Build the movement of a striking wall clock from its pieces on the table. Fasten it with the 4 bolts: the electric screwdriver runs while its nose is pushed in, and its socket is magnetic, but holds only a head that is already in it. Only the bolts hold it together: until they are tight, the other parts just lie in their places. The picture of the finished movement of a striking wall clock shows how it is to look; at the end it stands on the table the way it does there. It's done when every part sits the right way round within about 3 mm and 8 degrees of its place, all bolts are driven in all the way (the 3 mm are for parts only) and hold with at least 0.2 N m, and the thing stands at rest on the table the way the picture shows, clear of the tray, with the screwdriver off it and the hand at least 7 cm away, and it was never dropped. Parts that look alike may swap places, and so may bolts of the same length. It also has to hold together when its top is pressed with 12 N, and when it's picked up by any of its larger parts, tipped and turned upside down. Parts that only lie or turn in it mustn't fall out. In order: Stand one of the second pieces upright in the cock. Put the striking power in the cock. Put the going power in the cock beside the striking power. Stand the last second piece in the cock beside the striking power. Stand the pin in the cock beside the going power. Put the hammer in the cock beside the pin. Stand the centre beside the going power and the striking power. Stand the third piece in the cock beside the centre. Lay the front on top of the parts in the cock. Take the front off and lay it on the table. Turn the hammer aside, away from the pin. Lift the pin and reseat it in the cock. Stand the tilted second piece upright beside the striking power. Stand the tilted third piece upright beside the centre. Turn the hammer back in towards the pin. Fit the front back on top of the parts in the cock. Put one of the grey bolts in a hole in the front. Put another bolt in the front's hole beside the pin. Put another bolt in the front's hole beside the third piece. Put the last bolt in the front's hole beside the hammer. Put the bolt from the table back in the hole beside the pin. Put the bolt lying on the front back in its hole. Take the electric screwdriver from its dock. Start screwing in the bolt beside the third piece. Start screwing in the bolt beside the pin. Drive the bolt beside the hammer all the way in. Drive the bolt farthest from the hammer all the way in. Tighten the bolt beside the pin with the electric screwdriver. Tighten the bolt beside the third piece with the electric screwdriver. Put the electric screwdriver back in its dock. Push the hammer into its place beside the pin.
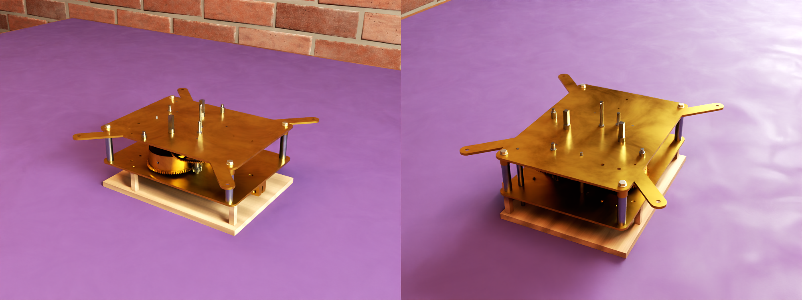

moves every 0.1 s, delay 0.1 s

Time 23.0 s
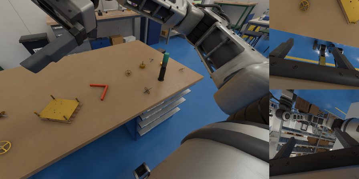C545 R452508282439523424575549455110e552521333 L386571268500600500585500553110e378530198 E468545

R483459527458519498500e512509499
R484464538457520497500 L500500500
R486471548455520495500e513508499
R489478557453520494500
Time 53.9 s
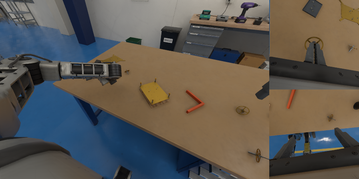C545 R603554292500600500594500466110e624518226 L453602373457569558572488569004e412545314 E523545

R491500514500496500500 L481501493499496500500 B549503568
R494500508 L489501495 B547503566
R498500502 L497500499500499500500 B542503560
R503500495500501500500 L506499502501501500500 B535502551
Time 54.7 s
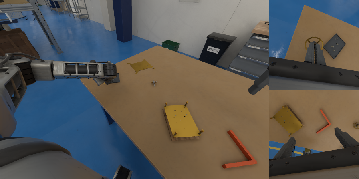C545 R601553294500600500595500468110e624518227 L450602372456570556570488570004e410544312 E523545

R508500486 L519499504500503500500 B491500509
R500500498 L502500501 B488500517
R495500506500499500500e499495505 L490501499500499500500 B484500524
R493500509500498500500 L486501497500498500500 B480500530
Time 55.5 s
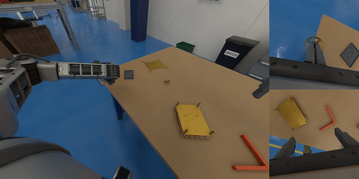C545 R602555292500600500594500466110e624519226 L452603373457570557572488569004e412545313 E523545

R493500509501498500500 L486500496500497500500 B462498556
R493500508501497500500 L487500496 B458498560
R493499508 L488500496500498500500 B455497564
R494499507500498500500 L488499496500498500500 B452497568
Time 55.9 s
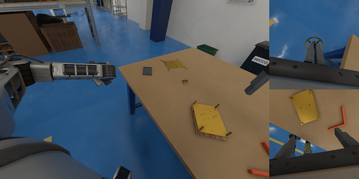C545 R599555296500600500595500470110e623518230 L446603371455570555569488571004e408544311 E523545

R494500507500498500500 L489499497500498500500 B450497572
R494500506500498500500 L490500497500498500500 B448497575
R495499505 L491500497 B446496578
R496500504500499500500 L493499497500499500500 B444496580
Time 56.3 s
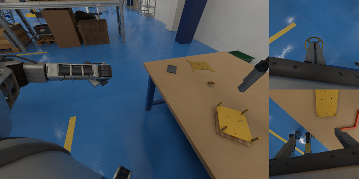C545 R597555299500600500596500472110e622518234 L441603370453570554567488574004e405544309 E523545

R497500503501499500500 L494499497501498500500 B443495582
R497500503501499500500 L495500498 B443495583
R498500502500499500500 L497500499 B442495584
R499500502 L498500499 B442496584
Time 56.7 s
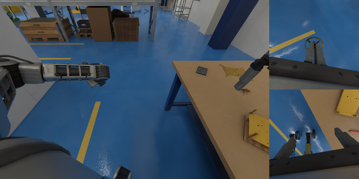C545 R595554301500600500597500474110e621518236 L438603369452570554565487575004e403543308 E523545

R499500501 L498500499 B441496584
B442496584
B443495583
R502500499 L502499500 B444495581
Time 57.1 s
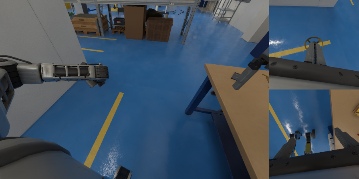C545 R594555302500600500597500474110e621518237 L437603368452570554565487575004e403543307 E523545

R503500498 L504499501 B444496579
R503500497 L504499501 B446497577
R502500496500501500500 L505500502500501500500 B448497575
R504500496 L507500502 B451496572
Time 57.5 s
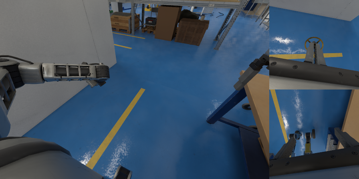C545 R595554301500600500597500474110e621518236 L438602369452570554565487575004e403543308 E523545

R505500495501501500500 L508500502500501501500 B453497568
R506500494501502500500 L509499503500501501500 B456497563
R506500494500502500500 L510500503500502500500 B459498559
R506501494500502500500 L511500503500502500500e506498506 B462498555
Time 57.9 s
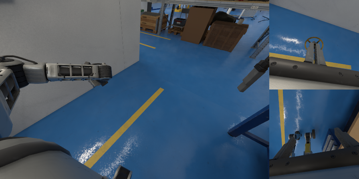C545 R597554299500600500596500472110e622518234 L442603370453569554567488573004e406544309 E523545

R506501493500502500500e502499492 L511500504500502500500 B465499550
R507500492500502500500 L512499504500502500500 B469499544
R507499492500502500500 L513500503499502500500 B473499539
R507501492500502500500 L514501504499502500500 B477499534
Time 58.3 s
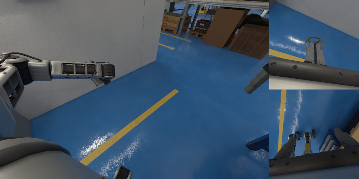C545 R600554296500600500595500469110e623517230 L447602371455569556569487571004e409543312 E523545

R507501491500503500500 L514500504500503500500 B481499528
R508500490500503500500 L514500504500503500500 B485500522
R508500490500503501500 L516500504500503500500 B489500515
R507500491 L516500505500503500500 B493500509
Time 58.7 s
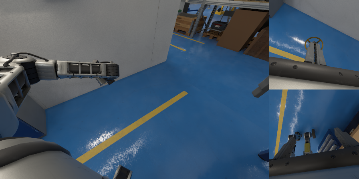C545 R603554292500600500594500466110e625518226 L452602373457570557572488569004e412544314 E523545

R507501490499502500500 L516500504500503500500
R507501489499503500500 L515500504500503500500 B500500496
R507500489500504500500 L516500504500503500500 B501500488
R508500487500504500500 L518500504500503500500 B500500481
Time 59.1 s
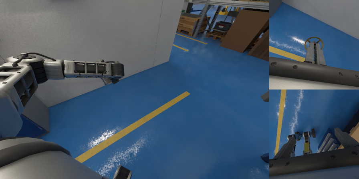C545 R606554287500600500593500462110e626519221 L459602375460570559575488565004e417545316 E523545

R508500487500503500500 L519499503500503500500 B500500474
R508500487500503500500 L518499503501503500500 B500500466
R508500487500503500500 L518500504501503500500 B500500459
R507500487500503500500 L518500503500504500500 B499500453
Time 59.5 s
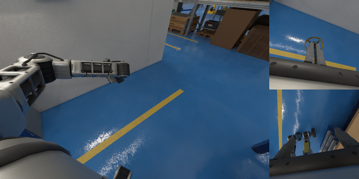C545 R609554282500600500590500457110e627520215 L467602376462570561578488562004e422546318 E523545

R506499488500503500500 L517500502500503500500 B499500447
R505499488500503500500 L516500502500503500500 B500500441
R505500489500503500500 L515500502500503500500e511498504 B500500436
R505501490 L514500502500503500500 B500500432
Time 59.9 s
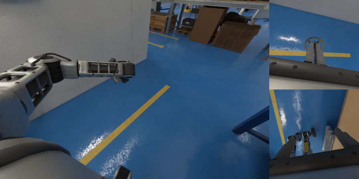C545 R612554276500600500588500453110e627521209 L475602378465570563581488558004e427547320 E523545

R505500491500502500500 L513499501 B500500428
R504500492499502500500 L511500501500502500500 B500500424
R503500493499502500500 L510500501500502500500 B500500421
R503500493500502500500 L508500500500502500500 B500500419
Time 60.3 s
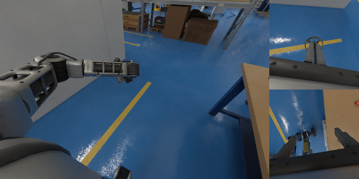C545 R614554272500600500587500450110e627522205 L480602378467570564583488555004e431547321 E523545

R502500495 L506500500 B500500418
R501500497 L504500500 B500500418
L503500500 B500500418
R500500499 B500500418
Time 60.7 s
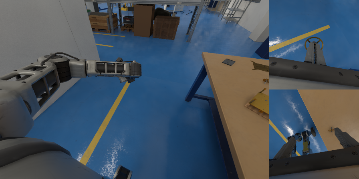C545 R615554270500600500586500449110e627523203 L483602379468570564583488554004e433548322 E523545

B500500419
R500500501 L497500500 B500500422
R499500503 L495500500 B500500425
R497500505500499500500 L493500499 B500500429
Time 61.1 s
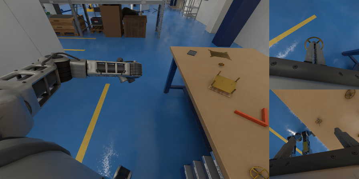C545 R615554270500600500586500449110e627523203 L483602379468570564583488554004e433548322 E523545

R497500506 L492500499500499500500 B500500433
R497499507500498500500 L491500499500498500500 B500500437
R497500508500498500500 L490500499500498500500 B500500442
R496500509500498500500 L488500499500498500500 B500500448
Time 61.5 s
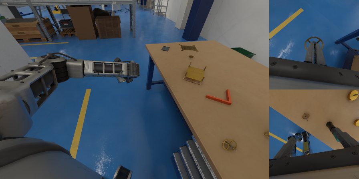C545 R614554272500600500587500450110e627522205 L480602378467570564583488555004e431548321 E523545

R495500510500498500500 L486500499500497500500 B500500454
R494500511500497500500 L484500498500497500500 B500500461
R494500511500497500500 L484500497500497500500 B500500468
R493500512500497500500 L483500498500497500500 B500500475
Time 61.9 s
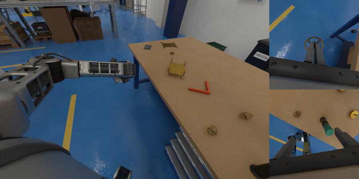C545 R612554277500600500588501453110e627522210 L474602377465570563580488558004e427547320 E523545

R493500513500497500500 L483500498500497500500e488495497 B500500483
R493500513500497500500e498494513 L482500497500497500500 B500500490
R493500513500497500500 L482499496500496500500
R493499511500497500500 L483500496
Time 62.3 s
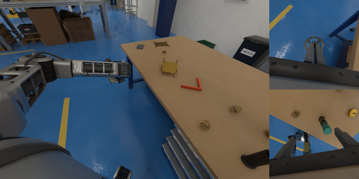C545 R609554282499600500590501457110e626520216 L466601376462570561578488562004e421546318 E523545

R495500508500497500500 L488501498500498500500
R497500505 L493500499
L497499499500499500500
hold
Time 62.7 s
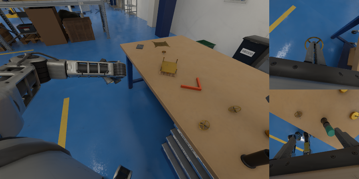C545 R606553286499600500592501461110e626519219 L461602375460570560576488564004e418545317 E523545

L501500500
hold
hold
hold
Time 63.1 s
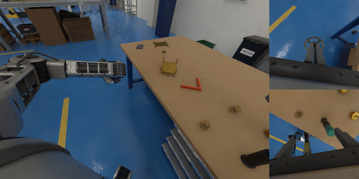C545 R606554286499600500592501461110e626519219 L461601375460570559575488565004e418545317 E523545

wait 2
E490500
E466500
E433500
E402500
E383500
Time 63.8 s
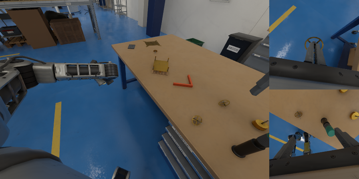C545 R599554298499600500596501472110e626519234 L443601369453570554567488573004e408545306 E516545

E382500
E398500
E430500
hold
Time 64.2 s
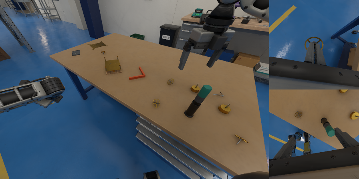C545 R554554336499600500598501521110e608519293 L383601325433570525524488596004e382545253 E488545

hold
hold
hold
hold
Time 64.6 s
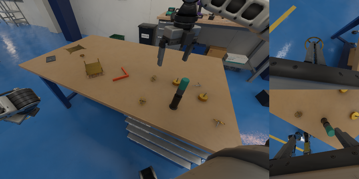C545 R539554342499600500594501533110e598519306 L372601309430570517512488599004e379545237 E480545

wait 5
R500500500500500500489
R504506508501502500500
R509515519502506499482
R514522530503509499500
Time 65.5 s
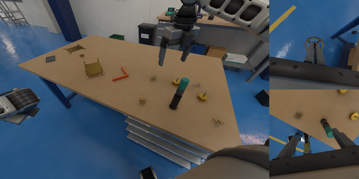C545 R540555345500600501595500531086e599519306 L372601309430570517512488599004e379545237 E480545

R516525536504511498485
R516526538504512498500
R515526538505512499487
R516528538506512499500
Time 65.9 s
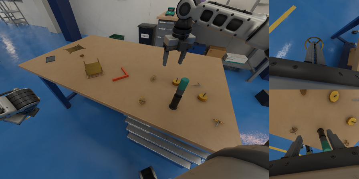C545 R547566360503600505599497515057e597523308 L372601309430570517512488599004e379545237 E480545

R519531536506513499492
R521533531506514499500
R522534526507515499496
R523534521507516500500e503508498
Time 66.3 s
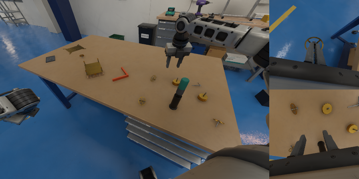C545 R555580375506599513600494494044e595527310 L372601309430570517512488599004e379545237 E480545

R525535516507516500500
R526536512508516500500
R524537508508515501500
R521533505507514501500
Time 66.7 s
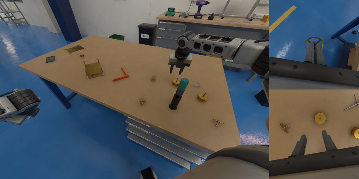C545 R566596381510597521595496470044e596532309 L372602309430570517511488599004e379545237 E480545

R518527504506512501500
R512517503504508501500
hold
hold
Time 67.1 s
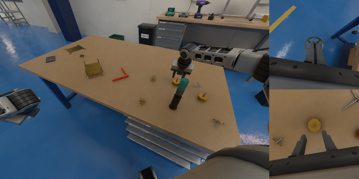C545 R573606383513596526590500456044e599537307 L372602309430570517512488599004e379545237 E480545

hold
hold
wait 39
R501500500500497500500
R502500500499490500500
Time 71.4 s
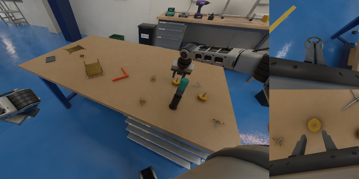C545 R573606383513596526590500456044e599537306 L372602309430570517511488599004e379545237 E480545

R504501499498484500500
R505501499498482500500
R505500499499482500500
R505500500499481500500
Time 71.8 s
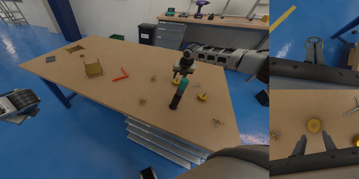C545 R574606382507596526597499475044e601537305 L372602309430570517512488599004e379545237 E480545

R504500500499481501500
R504500500500482501500
R505500500500482500500
R505500500500481500500
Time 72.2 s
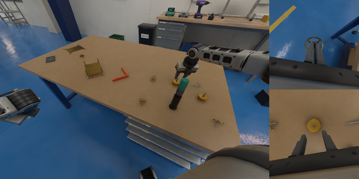C545 R576606382499596526600500503044e603537303 L372602309430570517512488599004e379545237 E480545

R505500500501481501500
R505500500502481501500e504497497
R505500500502482500500
R504500500502483500500
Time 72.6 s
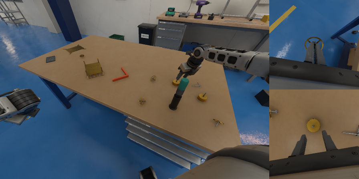C545 R578606382491596526595501531044e605537301 L372602309430570517512488599004e379545237 E480545

R503500500501487500500
hold
R500500500
R500500500500500500500
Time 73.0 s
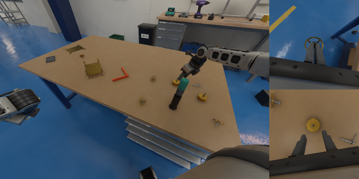C545 R580606382486596526588500548044e605537301 L372602309430570517511488599004e379545237 E480545

hold
hold
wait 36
R499501500499505500500
R498501501497511500500
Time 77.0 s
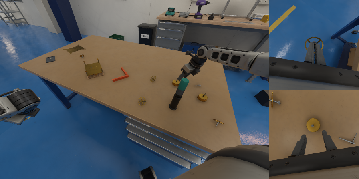C545 R580606382486596526588500547044e605537301 L372602309430570517512488599004e379545237 E480545

R497500502496516501500
R497500501496518500500
R496500501497518500500
R496500502497518500500
